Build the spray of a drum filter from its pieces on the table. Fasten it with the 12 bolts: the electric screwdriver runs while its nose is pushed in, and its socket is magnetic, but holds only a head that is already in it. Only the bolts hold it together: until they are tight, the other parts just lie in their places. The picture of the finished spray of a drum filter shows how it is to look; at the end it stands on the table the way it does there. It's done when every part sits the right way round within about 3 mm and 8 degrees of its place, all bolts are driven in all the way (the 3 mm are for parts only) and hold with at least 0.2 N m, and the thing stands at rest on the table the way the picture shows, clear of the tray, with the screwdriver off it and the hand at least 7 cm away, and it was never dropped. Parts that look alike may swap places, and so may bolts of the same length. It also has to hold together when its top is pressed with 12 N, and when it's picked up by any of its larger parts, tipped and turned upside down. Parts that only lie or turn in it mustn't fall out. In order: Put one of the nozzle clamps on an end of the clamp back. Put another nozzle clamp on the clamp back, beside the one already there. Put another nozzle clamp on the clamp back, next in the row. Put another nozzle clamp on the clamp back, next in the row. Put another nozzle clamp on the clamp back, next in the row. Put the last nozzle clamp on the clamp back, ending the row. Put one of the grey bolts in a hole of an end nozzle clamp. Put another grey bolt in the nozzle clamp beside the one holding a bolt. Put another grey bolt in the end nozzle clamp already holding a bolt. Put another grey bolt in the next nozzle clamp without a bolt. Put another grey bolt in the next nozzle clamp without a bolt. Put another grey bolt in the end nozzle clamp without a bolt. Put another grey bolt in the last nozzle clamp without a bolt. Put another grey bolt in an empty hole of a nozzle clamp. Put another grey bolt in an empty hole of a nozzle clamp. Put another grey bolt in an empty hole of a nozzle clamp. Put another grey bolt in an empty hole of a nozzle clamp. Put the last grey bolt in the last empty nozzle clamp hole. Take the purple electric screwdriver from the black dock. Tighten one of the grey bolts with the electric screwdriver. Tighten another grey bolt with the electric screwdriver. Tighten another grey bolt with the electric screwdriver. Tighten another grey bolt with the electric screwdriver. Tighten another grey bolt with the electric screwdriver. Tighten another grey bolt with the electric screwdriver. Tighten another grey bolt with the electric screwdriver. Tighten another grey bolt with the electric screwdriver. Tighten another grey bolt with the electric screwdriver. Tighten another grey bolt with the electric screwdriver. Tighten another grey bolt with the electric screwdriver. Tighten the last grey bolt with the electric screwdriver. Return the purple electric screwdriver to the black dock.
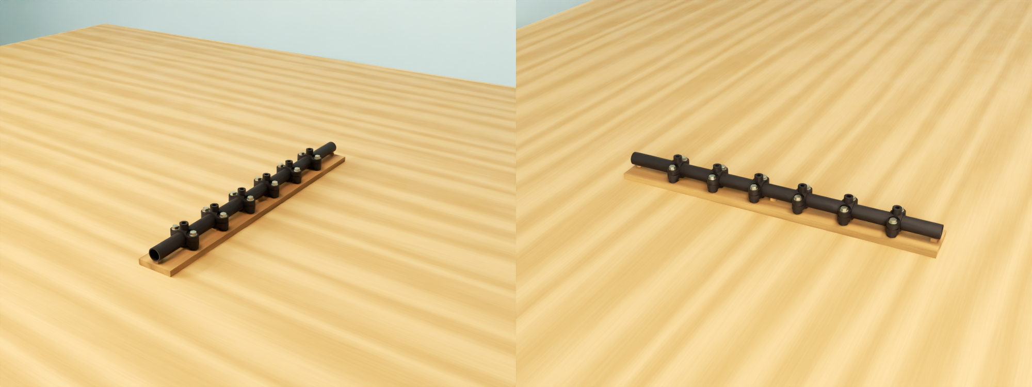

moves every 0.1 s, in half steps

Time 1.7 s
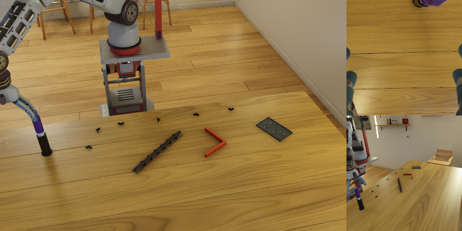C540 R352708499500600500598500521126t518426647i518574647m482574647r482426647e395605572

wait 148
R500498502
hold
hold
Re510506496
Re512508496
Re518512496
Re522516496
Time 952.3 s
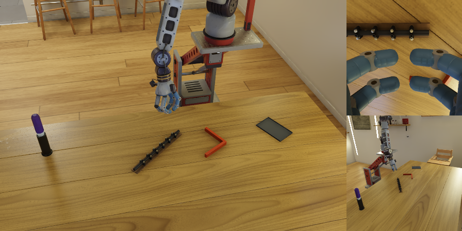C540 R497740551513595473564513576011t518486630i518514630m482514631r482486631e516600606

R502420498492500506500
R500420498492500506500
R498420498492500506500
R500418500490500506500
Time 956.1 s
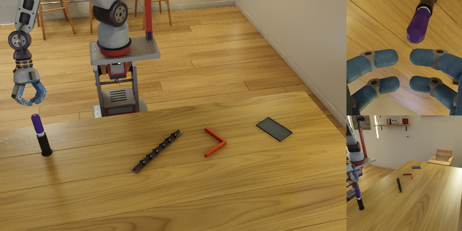C540 R359709519505592461562527573011t518486630i518514630m482514631r482486631e393579595

R500500500 B499460500
B499467500
B500474500
B500482501
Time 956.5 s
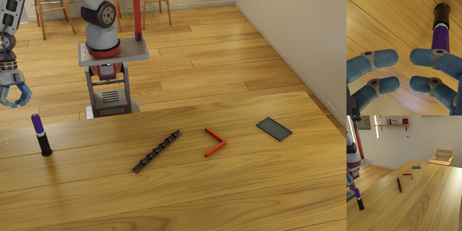C540 R347709517505592461562527573011t518486630i518514630m482514631r482486631e379579592

B500490500
hold
hold
hold
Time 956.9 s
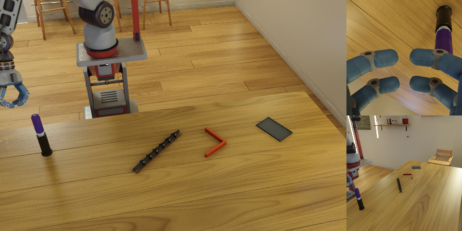C540 R345709516505592461562528573011t518486630i518514630m482514631r482486631e376579591

hold
hold
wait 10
R500494500
R500488500t500499500i500501500m500501500r500499500
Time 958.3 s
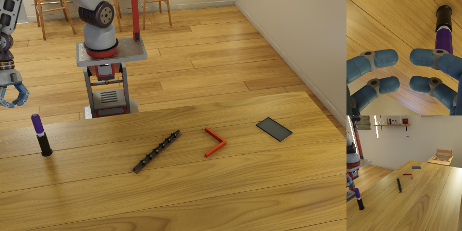C540 R345708516505592461562528573011t518486630i518514630m482514631r482486631e376578591

R502476500496504504500t500495500i500504500m500505500r500495500
R504470498492508510500t500492500i500508500m500508500r500492500
R508466498490508520500t500490500i500510500m500510500r500490500
R508470498489506530500t500489500i500511500m500511500r500489500
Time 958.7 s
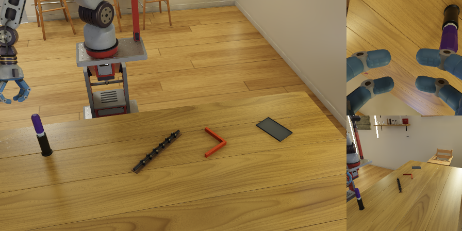C540 R346702516495590456562537569029t518477631i518522630m482522631r482478631e381575595

R508478500491504532500t500489502i500512501m500512501r500488501
R506488502495502526500t500489505i500512505m500512505r500488505
R504496502498500520500t500489510i500512510m500512510r500488510
R504494498498498520500t500491511i500511513m500508511r500490512
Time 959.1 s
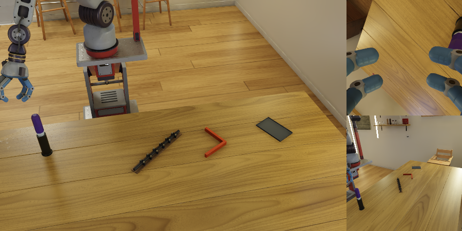C540 R346700516479586453555550567059t518462639i518538638m482538638r482462638e387572597

R504496500498498520500t500491510i500507510m500508510r500490511
R504498502500500520500t500491506i500510506m500511506r500490506
R506496500502502524500t500490503i500511503m500512504r500489503
R510494498503504532500t500489500i500512501m500512501r500489500
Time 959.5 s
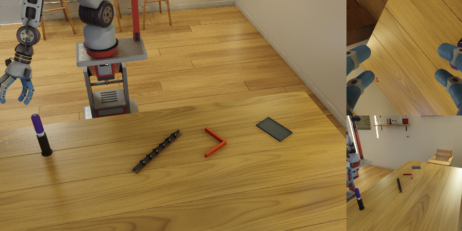C540 R347698516466581453547558566084t518450647i518551647m482551647r482449647e390571597

R512494498505512536500t500488500i500512500m500512500r500489500
R512500502507522530500t500489500i500511500m500511500r500489500
R512506506512534518500r500493500
R512510508512540506500t500496500
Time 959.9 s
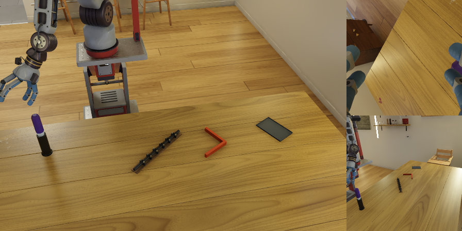C540 R349698517445576466547562562108t518438647i518563647m482563647r482438647e397573592

R514514508510544494500i500501500
R516518510510548484500
R516520510508548476500
R518524506507548468500
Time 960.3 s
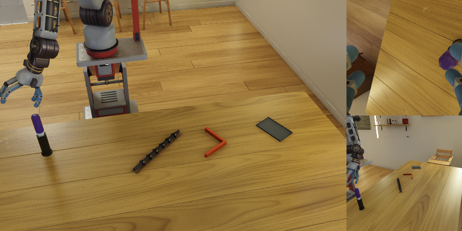C540 R352702520447584488572552547110t518437647i518563647m482563647r482438647e399576586

R518526506505548462500
R520530504501548456500
R518532502497548452500
R518536500493546450500
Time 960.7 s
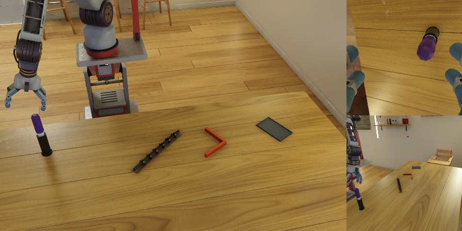C540 R357709521473596502595526519110t518437647i518563647m482563647r482437646e394579582

R516538498493542454500
R512536498493534462500
R506532496495526472500
R502522498494516482500
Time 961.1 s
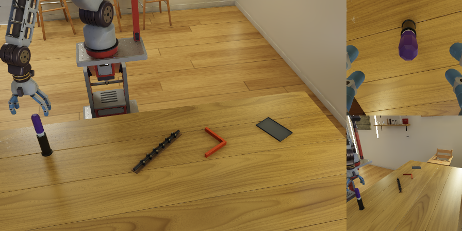C540 R360716520497600501600503497110t518437647i518563647m482563647r482437646e386583579

R500514500
R500506502498502496500
hold
hold
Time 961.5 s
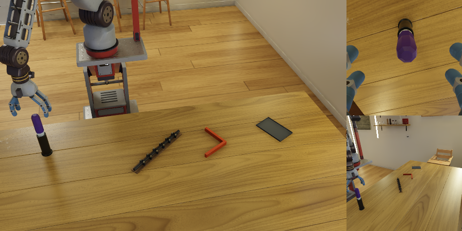C540 R360717520500600499600500495110t518437647i518563647m482563647r482437646e384584579

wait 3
Rt500498500i500502500m500502500r500498500
Rt500495500i500506500m500505500r500494500
Rt500492500i500509500m500509500r500491500
Rt500493500i500508500m500508500r500491500
Rt500495500i500505500m500505500
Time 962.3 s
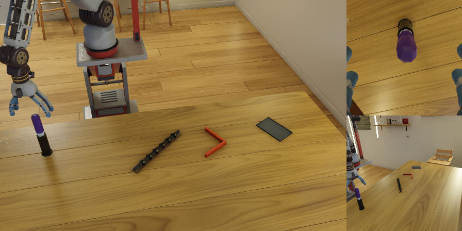C540 R360717520500600499600500495126t518428647i518573647m482573647r482427646e384584579

hold
Rt500499500
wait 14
R500506500t500504500i500497500m500497500r500504500
R502518500t500507500i500493500m500493500r500507500
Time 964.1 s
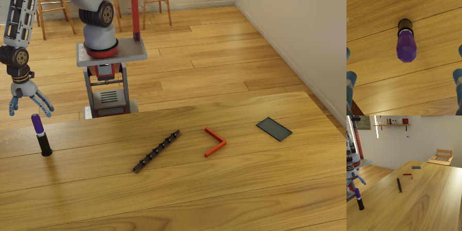C540 R360717520500600499600500495126t518427647i518573647m482573647r482427647e384584579

R504526502t500509500i500491500m500491500r500509500
R504526504t500510500i500490500m500490500r500510500
R504532502t500509500i500490500m500490500r500510500
R504548502t500507500i500489500m500490500r500511500
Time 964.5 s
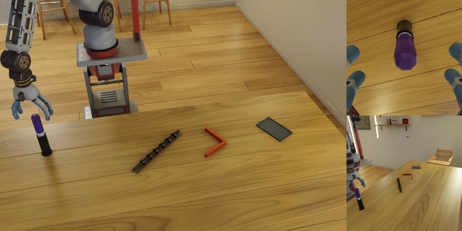C540 R360722521500600499600500495105t518440647i518561647m482561647r482439647e383586576

R504564500t500505500i500489500m500490500r500511500
R502570502t500505500i500489500m500489500r500511500
R500572502t500506500i500489500m500490500r500511500
R500570502t500507500i500489500m500489500r500512500
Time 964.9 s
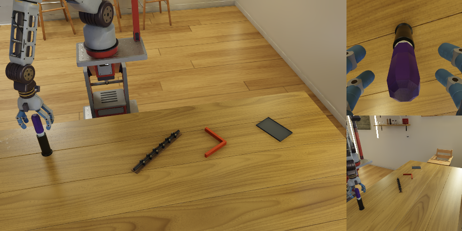C540 R361736521500600500600500495084t518447647i518548647m482548647r482453647e381594569

R498556502t500508500i500489500m500489500r500512500
R500530500t500508500i500488500m500489500r500512500
R500508500t500509500i500490500m500489500r500505500
Rt500509500i500495500m500495500r500505500
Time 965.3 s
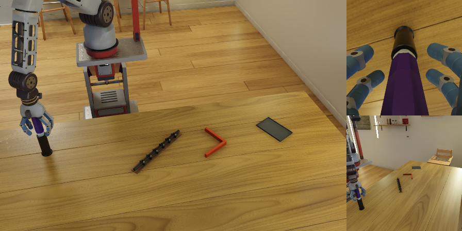C540 R361743521500600500600500495061t518457647i518534647m482535647r482466647e379599565

Rt500509500i500497500m500496500r500503500
Rt500505500r500503500
R500502500t500505500
R498506500t500503499i500496499m500495499r500504499
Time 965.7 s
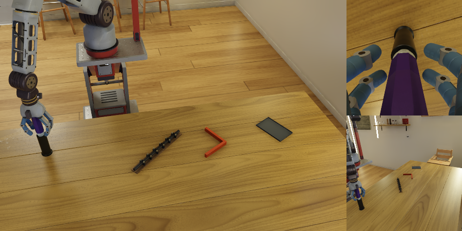C540 R361743521500600499600500495050t518466647i518532647m482532647r482468647e379599565

R498510500502500502500t500506499i500490498m500490498r500510498
R498510498t500502500i500500499m500500499r500499500
R500510498500500500500i500503500m500503500r500497500
R500510500i500505501r500495501
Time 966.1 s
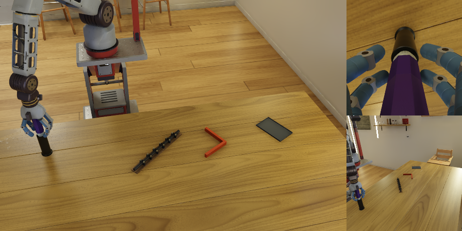C540 R361745521500600500600500495043t518469647i518528646m482528646r482471646e379600564

R500508502
R500500500
hold
hold
